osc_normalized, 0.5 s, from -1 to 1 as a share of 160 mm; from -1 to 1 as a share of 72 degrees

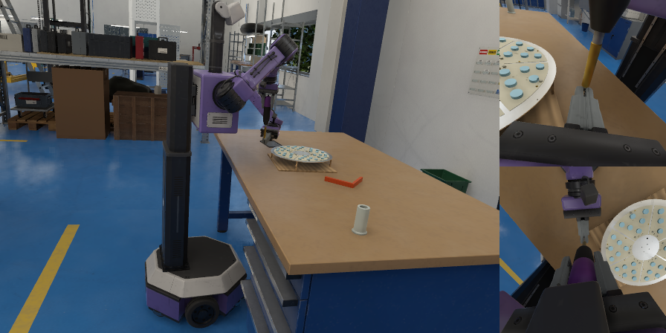R 360 119 261, 8 14 -99, 88 -48 0, 35. L 364 123 76, -55 -78 -30, -82 57 0, 2. Base. Camera -311 -1701 523, 30 91 -29, 95 -29 8

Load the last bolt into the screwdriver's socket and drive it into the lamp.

[0.025, -0.021, -0.003, -0.001, 0.001, -0.291, 1.00, 0.000, 0.000, 0.000, 0.000, 0.000, 0.000, 1.00, 0.000, 0.000, 0.000]
